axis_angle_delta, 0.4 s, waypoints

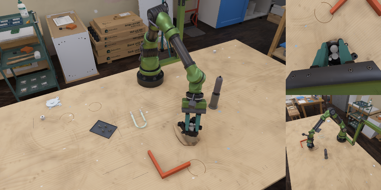R 512 -58 102, 34 -21 -92, -54 -84 0, 30. Camera 960 -464 783, -70 30 -65, 42 90 -4

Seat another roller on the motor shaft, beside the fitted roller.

position: 0.0 0.0 1.8; rotation: -0.88 0.28 -0.39 0.1; gripper: 3.5
